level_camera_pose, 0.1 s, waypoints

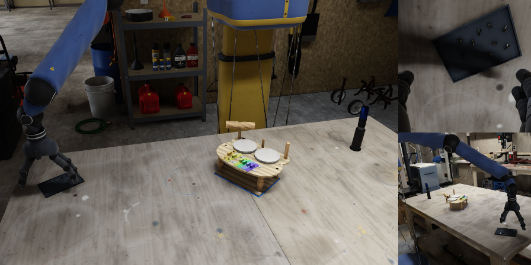R -544 733 933, 0 100 0, 97 0 23, 152, tips 0 -92 176, 15 91 178, -15 90 178. Base. Camera 793, 0 50 87, 100 0 0
R364683483500600500597500523152t500500500i500500500m500500500 B500500500

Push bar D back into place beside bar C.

R365680483500600500597500523148t500508500i500493500m500493500
